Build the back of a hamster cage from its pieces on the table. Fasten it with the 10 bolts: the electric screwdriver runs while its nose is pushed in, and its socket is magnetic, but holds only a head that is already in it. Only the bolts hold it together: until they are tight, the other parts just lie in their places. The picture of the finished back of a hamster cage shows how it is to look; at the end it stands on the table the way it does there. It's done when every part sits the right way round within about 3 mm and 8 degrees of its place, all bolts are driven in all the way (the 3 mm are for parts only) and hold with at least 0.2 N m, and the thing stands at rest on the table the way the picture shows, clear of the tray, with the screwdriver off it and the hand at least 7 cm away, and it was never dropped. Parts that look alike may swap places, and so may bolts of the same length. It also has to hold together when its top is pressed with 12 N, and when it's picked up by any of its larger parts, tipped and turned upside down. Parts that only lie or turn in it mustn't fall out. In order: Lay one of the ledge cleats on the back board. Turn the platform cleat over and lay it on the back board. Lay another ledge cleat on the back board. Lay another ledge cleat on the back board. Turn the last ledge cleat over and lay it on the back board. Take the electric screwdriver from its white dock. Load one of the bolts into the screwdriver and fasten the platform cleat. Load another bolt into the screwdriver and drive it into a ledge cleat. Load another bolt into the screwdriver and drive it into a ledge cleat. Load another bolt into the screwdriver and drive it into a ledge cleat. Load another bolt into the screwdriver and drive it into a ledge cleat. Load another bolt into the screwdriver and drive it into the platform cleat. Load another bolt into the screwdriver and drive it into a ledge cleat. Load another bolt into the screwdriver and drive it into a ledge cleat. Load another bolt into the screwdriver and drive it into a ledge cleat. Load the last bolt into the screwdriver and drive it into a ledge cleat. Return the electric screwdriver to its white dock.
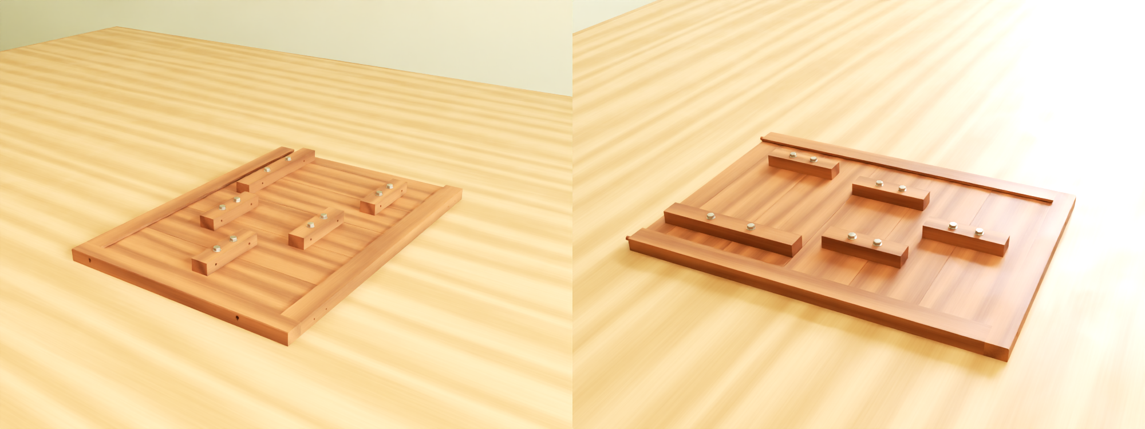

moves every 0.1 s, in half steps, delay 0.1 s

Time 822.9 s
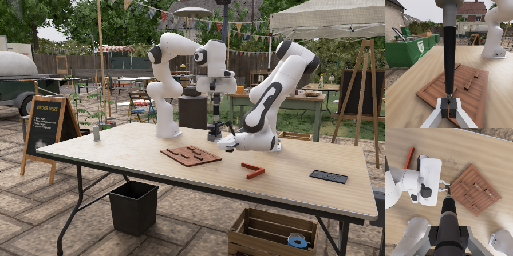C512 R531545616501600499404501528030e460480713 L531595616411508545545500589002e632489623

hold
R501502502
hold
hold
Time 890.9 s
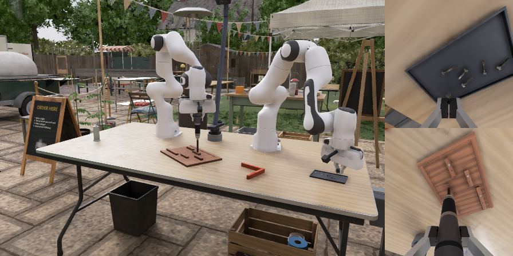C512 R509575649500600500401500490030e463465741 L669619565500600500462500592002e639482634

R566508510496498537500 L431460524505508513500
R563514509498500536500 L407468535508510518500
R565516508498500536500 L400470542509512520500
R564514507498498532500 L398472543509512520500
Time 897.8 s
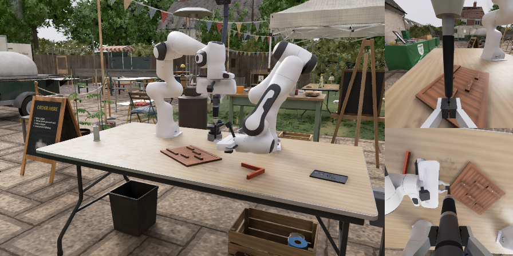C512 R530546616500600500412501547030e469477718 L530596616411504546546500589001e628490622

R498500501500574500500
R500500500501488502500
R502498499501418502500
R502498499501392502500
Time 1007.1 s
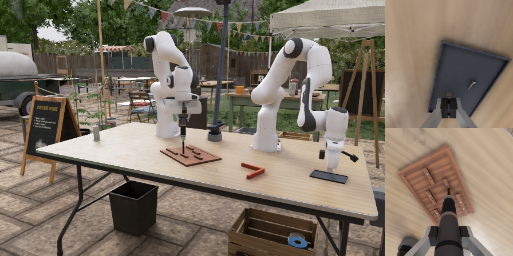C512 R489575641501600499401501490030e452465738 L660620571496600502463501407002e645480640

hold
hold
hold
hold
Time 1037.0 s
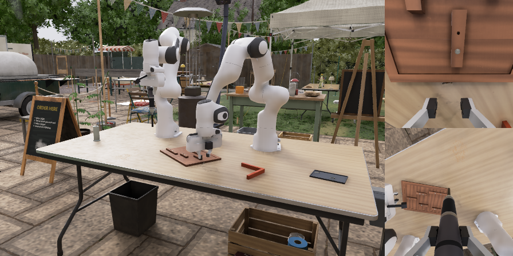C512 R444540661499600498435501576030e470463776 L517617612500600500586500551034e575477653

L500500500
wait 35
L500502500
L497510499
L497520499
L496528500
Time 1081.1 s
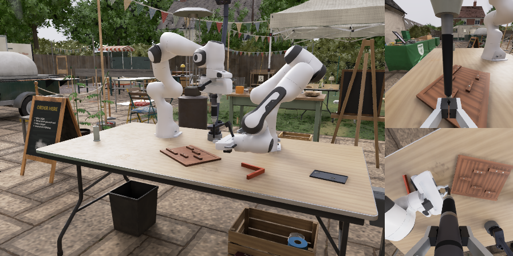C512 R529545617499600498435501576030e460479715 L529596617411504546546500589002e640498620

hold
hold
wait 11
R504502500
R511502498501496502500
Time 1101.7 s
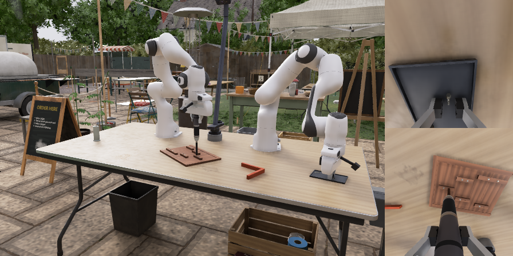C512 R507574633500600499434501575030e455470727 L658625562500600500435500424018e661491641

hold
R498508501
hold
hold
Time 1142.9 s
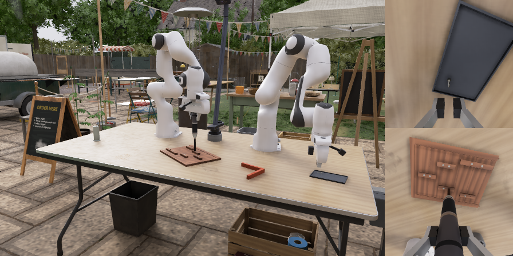C512 R505576656500600498434501575030e463463749 L651617578500600499469500405015e650477649

L500528500500500500497
L502520499
L498516501
L500510500
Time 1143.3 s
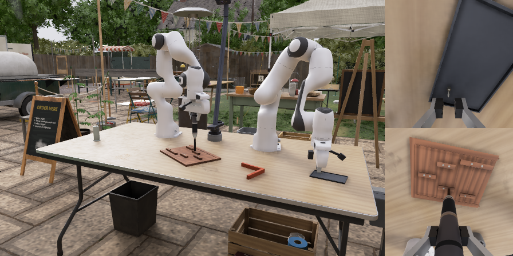C512 R505576656500600498434501575030e463463749 L651623578500600500470500405013e652481645

L500508500
L502504499
L500504500
L500504500
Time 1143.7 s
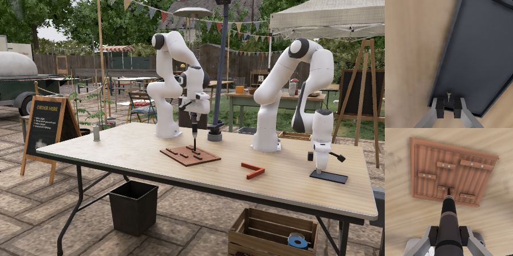C512 R505576656500600498434501575030e463463749 L651624578500600500469500405013e653482644

L500504500
hold
hold
hold
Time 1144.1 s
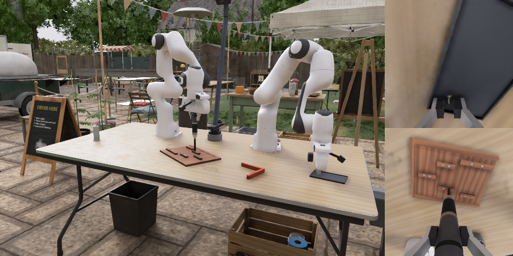C512 R505576656500600498434501575030e463463749 L651625578500600500470500405013e653482643

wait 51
L500502500
hold
hold
hold
hold
hold
hold
hold
hold
hold
hold
hold
hold
hold
hold
hold
hold
hold
hold
hold
hold
L500500500500500500487
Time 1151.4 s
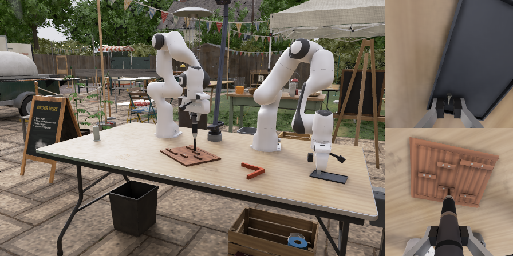C512 R505576656500600498434501575030e463463749 L651625578500600500470500405013e653482643

hold
hold
hold
hold
L500492500
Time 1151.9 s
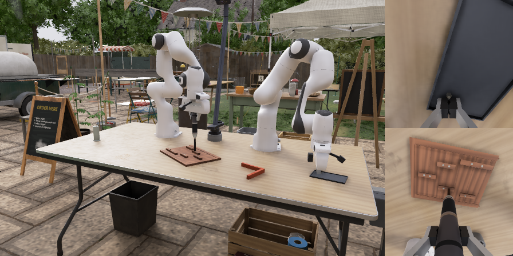C512 R505576656500600498434501575030e463463749 L651625578500600500470500405002e653482643

L500484500
L499476498
L500474500
L500482500
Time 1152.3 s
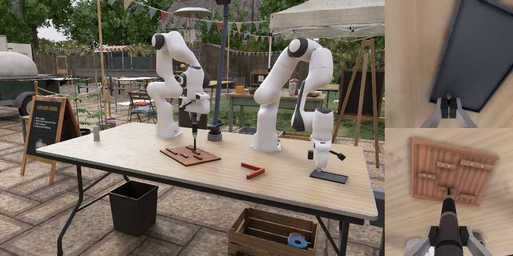C512 R505576656500600498434501575030e463463749 L651621578500600499469500405002e652480645

hold
hold
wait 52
L500498500
R514506487509500508500 L488488503502492503500
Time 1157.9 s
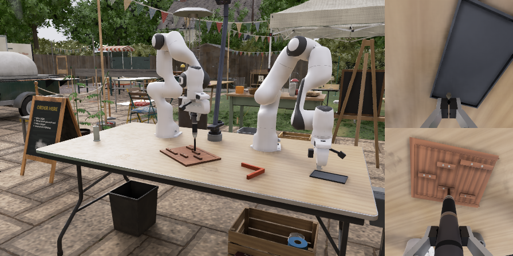C512 R505576656500600498434501575030e463463749 L651620578500600500470500405002e651479647

R530502469522500517500 L472472507505480509500
R542506453529500522500 L449468516512464516500
R542512448531500521500 L429476525520448523500e491484524
R543516447531502521500 L413484530527438526500
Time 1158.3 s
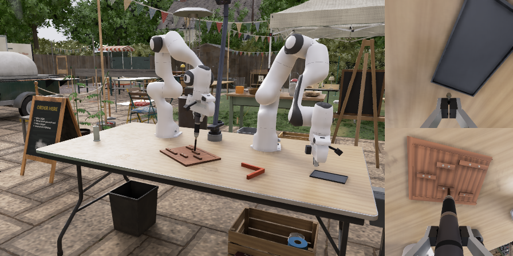C512 R510575650487599511436483575030e461467734 L645615579494600503484502401002e648476650

R543516447528500521500 L407486531528434525500
R540510454521500516500 L406484529532434523500
R532496463513500511500 L404484530536436523500
R522466471502500503500 L406484529540438521500
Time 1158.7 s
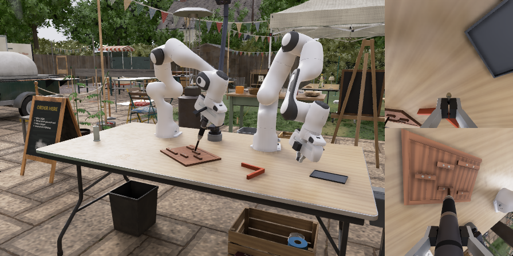C512 R519578640471591531441457569030e465484710 L626612586473595514529522407002e645473652

R516436477494500497500 L405486532542440520500e509506495
R514410476488500491500 L405486532545442518500
R512404472487500489500 L405486532551444516500
R508404470487500489500 L404486530555448514500
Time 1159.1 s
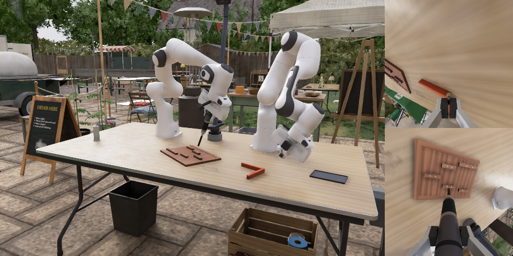C512 R523567634473592529440460570030e467484709 L607609592452584524560552439002e645474652

R510402469486500487500 L407486531555450512500
R512402465482500485500 L407484531557454511500
R514404460478500483500 L406482529561456509500
R517428453476500479500 L406484529564458507500
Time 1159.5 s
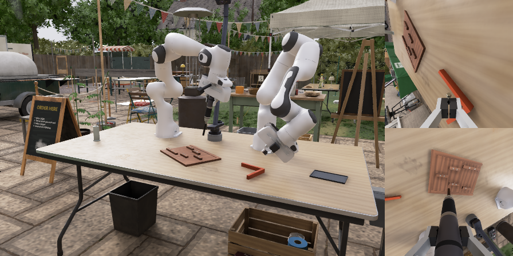C512 R525546628482597518437474573030e466480714 L587606598434568534569572490002e646476647

R516458449472500475500 L406486529566462506500e515532461
R513494458477500481500 L409486530568466505500
R507510475487500489500 L409484530570470505500
R503516494495500496500 L409486530571474503500
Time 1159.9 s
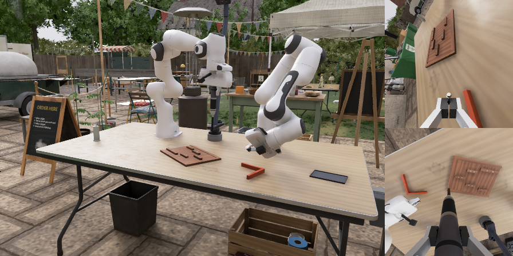C512 R528536618497600500435498576030e464477718 L567603604421547541562566543002e648482640

R499508498 L409486530573476502500
L410486529573480502500
L410488529573486502500e499560443
L414488531566490501500
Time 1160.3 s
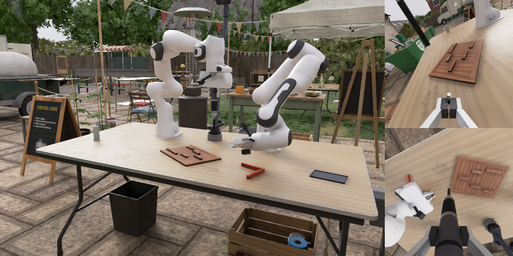C512 R529538617499600498435501576030e463476718 L548599610413523544550533580002e647491629

L423486531551494500500
L439486526531496501500
L458488520
L480492509
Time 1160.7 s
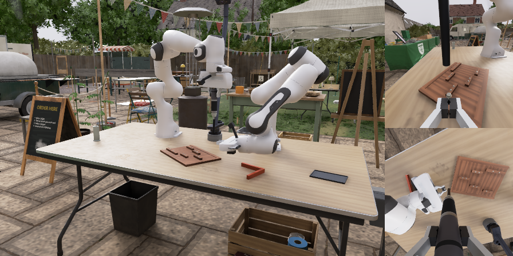C512 R529538617499600498435501576030e464477718 L532597616411505545546501589002e645500620

L493496504
L498500501
hold
hold
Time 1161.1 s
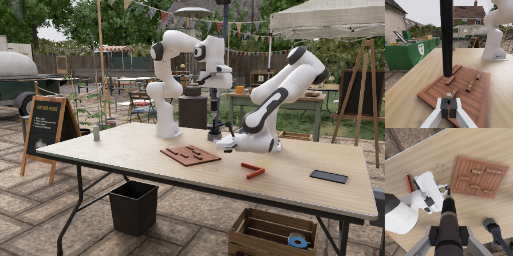C512 R529538617499600498435501576030e463477718 L529596617411504545545500589002e644500620

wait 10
R502508499
R503526501
R503536501
R503526501
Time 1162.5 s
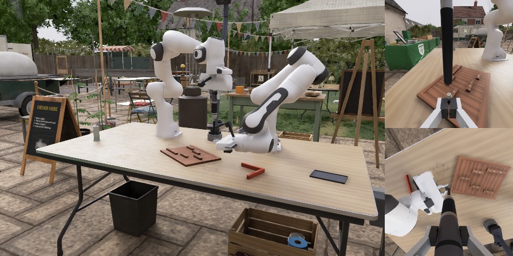C512 R529543617499600498435501576030e464477717 L529596617411504545545500589002e644500620

R503516501
R502510499
R500506500e494504494
hold
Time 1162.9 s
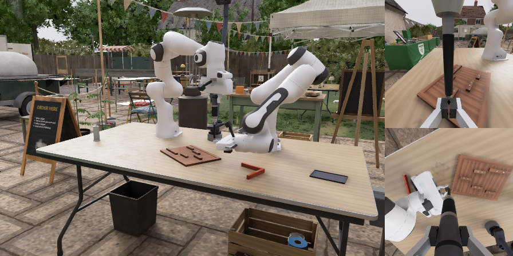C512 R529545617499600498435501576030e464477717 L529596617411505545545500589002e644500620

hold
R500502500
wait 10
R503502498
R508502498500498500500
R508502498500468500500
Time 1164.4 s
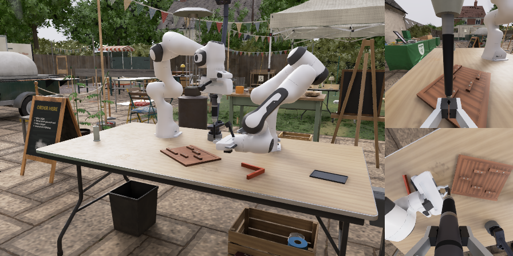C512 R529545617499600499435500576030e463478716 L529596617411505545545500589002e644500620

R502502499500424500500
R497500499499396498500 L500498500
R497500499499390498500
R500500500500392500500
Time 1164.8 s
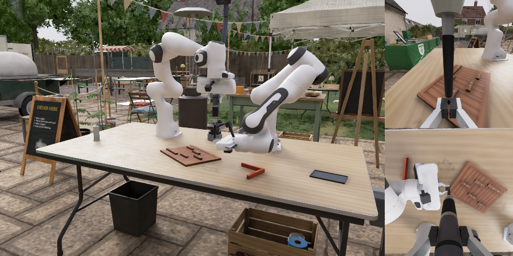C512 R530546617500600498404500528030e461479715 L529596617411504545545500589002e644500620

R502500499500394500500e481508488
R502500499500456500500
R499500498499544498500
R500500500499598498500
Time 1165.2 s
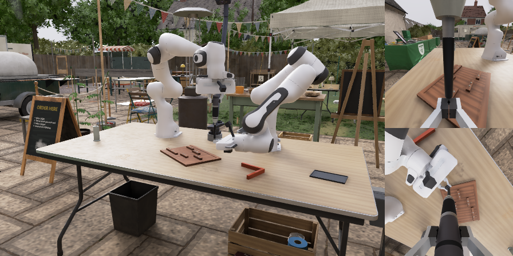C512 R530546616500600499402500481030e459479713 L529596617411505545545500589001e644500620

R502500499500610500500
R502502499500608500500
R501502502498608501500
R501500502497576499500
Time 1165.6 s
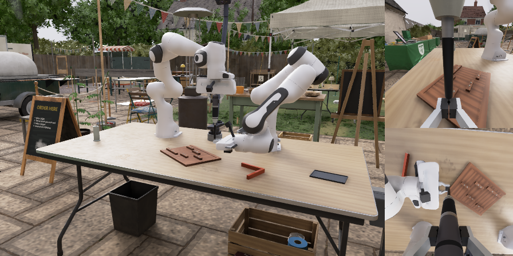C512 R530546617499600499418500558030e463478715 L529596617411505545545500589001e644500620

R500500500500532500500
hold
hold
hold
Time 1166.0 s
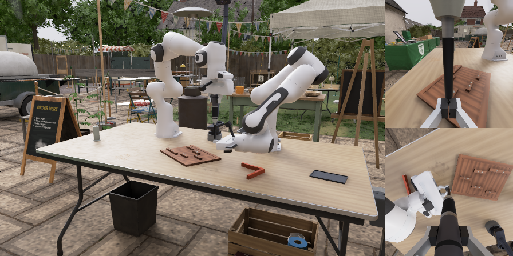C512 R530546617499600499435500576030e464478716 L529596617411505545545500589002e644500620

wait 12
L500500500500500500515
hold
hold
hold
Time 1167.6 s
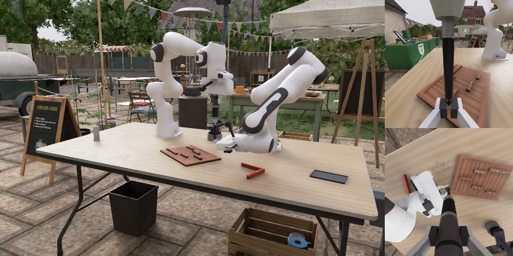C512 R530546617499600499435500576030e464478716 L529596617411505545545500589016e644500620

hold
hold
R491496505 L509500495
R472494519 L530498485
R450496538 L553496472500500500523
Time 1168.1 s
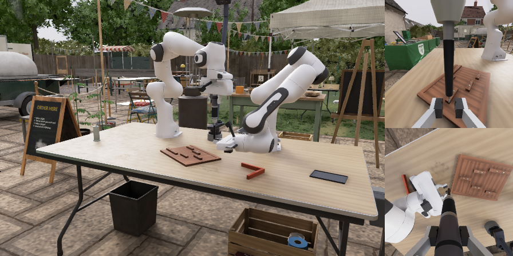C512 R528546618499600499434500576030e463476718 L532596616411505545545500589017e645499621

R442506564 L573488462e528476532
R443516582500502500500 L585482455
R452522593 L592480451
R457524597 L587480454
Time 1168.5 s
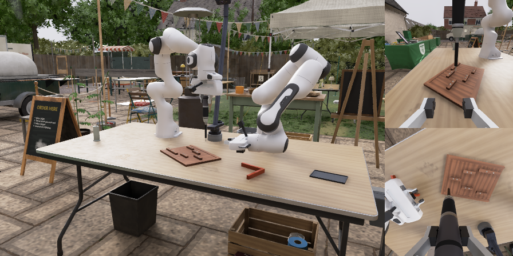C512 R516549634500600497435502576030e461466737 L549592607411505545545500589040e650493628

R462526598 L579482457
R461524597 L566484462e518494519
R459524596 L548490475
R459524596 L529496486
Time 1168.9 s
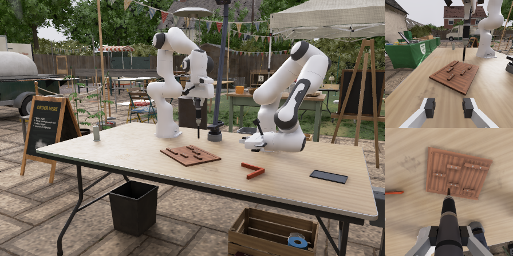C512 R509555652500600498435502576030e464462753 L562589600411505545545500589040e652491633

R459524596501500502500e525504606 L511498496
R460526590 L503500498
R463530579
R472532563
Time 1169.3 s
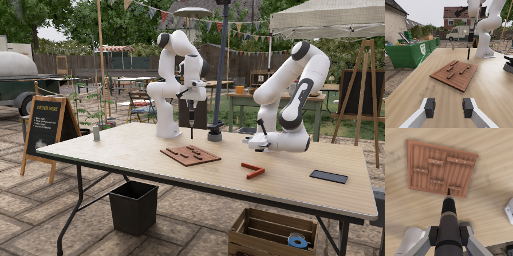C512 R499561673500600497435502576030e469463780 L565589599411504545545500589040e654491634

R484530537
R494522517
R499512505
hold
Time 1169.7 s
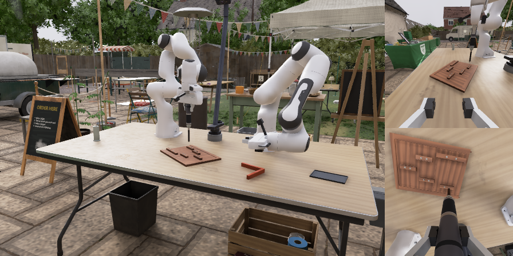C512 R496566678499600498435501576030e469464783 L565589599411504545545500589040e654491634

R500498500
hold
hold
hold
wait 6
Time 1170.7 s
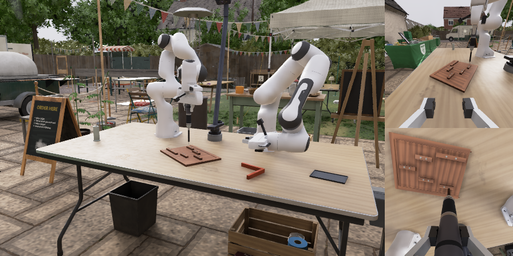C512 R496567678499600498435501576030e469464783 L565589599411504545545500589040e654491634

hold
R503500501
R504504502
R505508504
R504508502
R501508502
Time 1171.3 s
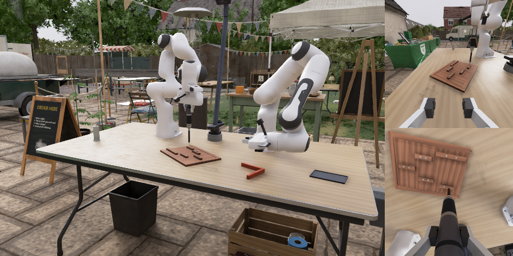C512 R497568679499600498435501576030e469464783 L565589599411504545545500589040e654491634

R501506502
R501504502
R500504500
hold
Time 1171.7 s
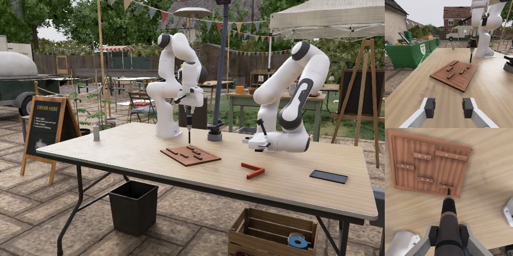C512 R497569679499600498435501576030e469464782 L565589599411504545545500589040e654491634

R500504500
hold
hold
hold
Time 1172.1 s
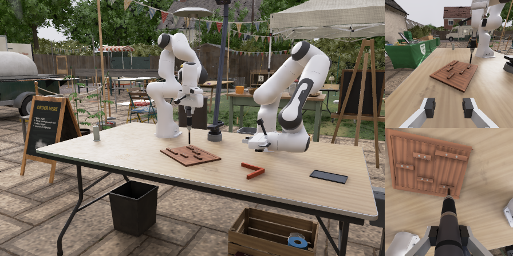C512 R497570679499600498435501576030e469464781 L565589599411504545545500589040e654491634

hold
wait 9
R499500498
R498500497
R497500495
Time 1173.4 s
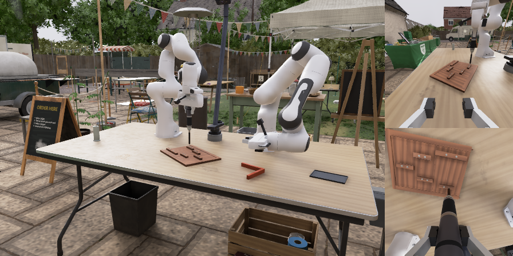C512 R497570679499600498435501576030e469464781 L565589599411504545545500589040e654491634

hold
hold
R501502502
R502502503
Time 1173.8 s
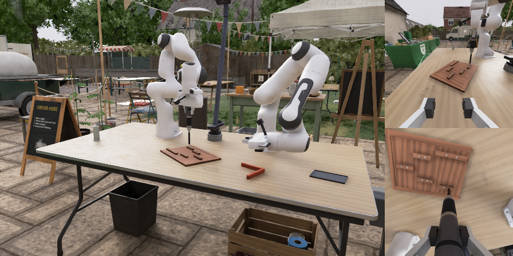C512 R497570678499600498435501576030e469463780 L565589599411504545545500589040e653491634

hold
hold
R500500500
hold
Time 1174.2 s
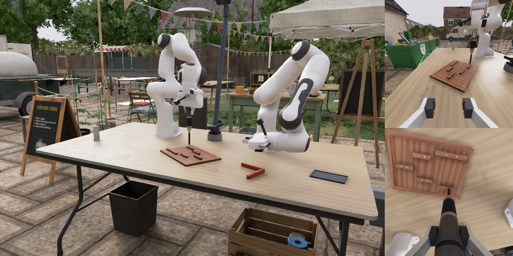C512 R497571679499600498435501576030e469463780 L565589599411504545545500589040e654491634

hold
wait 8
R500506500
R500516500
R501520502
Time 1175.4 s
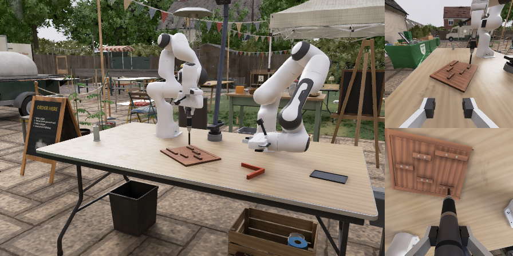C512 R497572679499600498435501576030e469463780 L565589599411504545545500589040e654491634

R501514502
hold
R500508500
hold
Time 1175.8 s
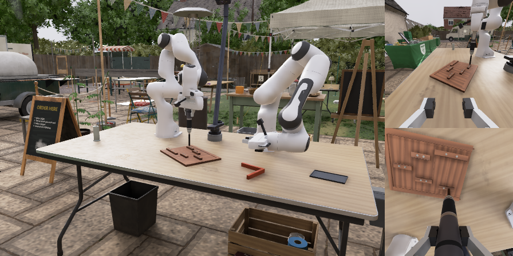C512 R497574679499600498435501576030e469463778 L565589599411504545545500589040e653491634

hold
hold
R499508503
hold
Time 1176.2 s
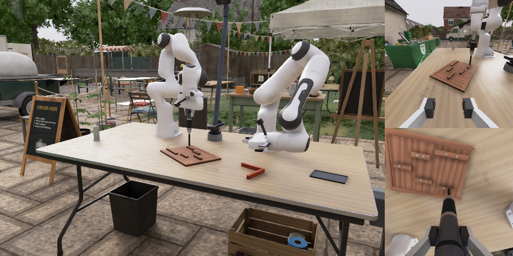C512 R497574679499600498435500576030e469463777 L565589599411504545545500589040e654491634

R501508502
hold
hold
hold
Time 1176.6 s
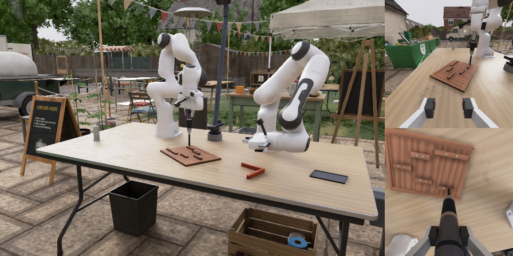C512 R497574679498600498435500576030e469463777 L565589599411504545545500589040e654491634

hold
hold
hold
hold
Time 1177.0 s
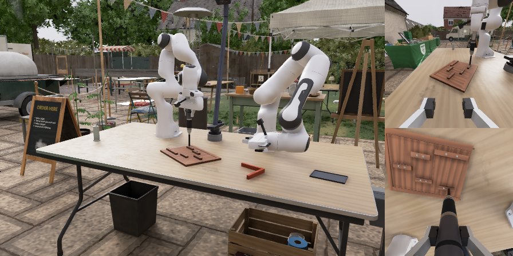C512 R497574679498600498435500576030e469463777 L565589599411504545545500589040e654491634

hold
hold
R499508503
hold
